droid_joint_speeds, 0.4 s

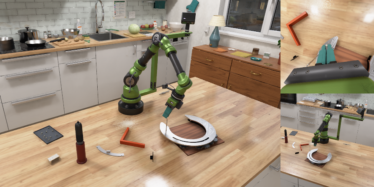R joints -42 29 -45 107 -16 83 -52, 333 -2 116, -31 -21 -93, -39 92 -8, 6. Camera 1101 -796 747, -71 56 -42, 61 79 3

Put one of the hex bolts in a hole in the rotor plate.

[-0.01, 0.43, 0.26, -0.22, -0.09, -0.03, -0.18, 1.00]
